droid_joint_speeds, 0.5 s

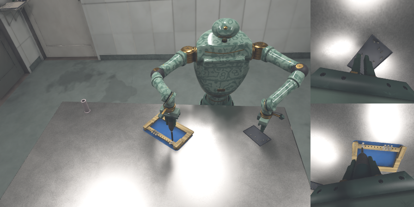R joints 103 45 -80 68 -136 122 1, 620 -357 191, 2 0 -100, -33 -94 0, 35. L joints 107 38 -112 93 -112 83 -92, 545 214 48, 0 1 -100, 85 -52 -1, 11. Torso joints 231. Base. Camera 1646 -253 1282, -74 -13 -66, -8 99 -11

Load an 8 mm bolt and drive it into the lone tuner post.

[-0.02, -0.01, 0.00, -0.01, 0.00, -0.02, 0.01, 0.77, 0.00, 0.00, 0.00, 0.00, 0.00, 0.00, 0.00, 0.90, 0.000, 0.000, 0.000, 0.000]
